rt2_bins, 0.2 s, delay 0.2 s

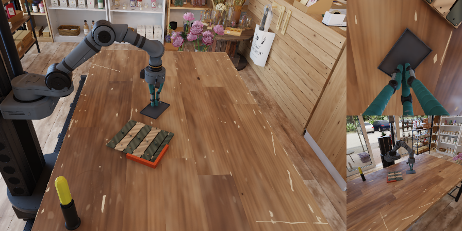R 641 51 23, 0 0 -100, -65 -76 0, 9. Base. Camera 624 -1090 802, 9 80 -60, 100 -6 6

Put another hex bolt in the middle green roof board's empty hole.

0 128 129 131 128 128 128 239 128 128 128
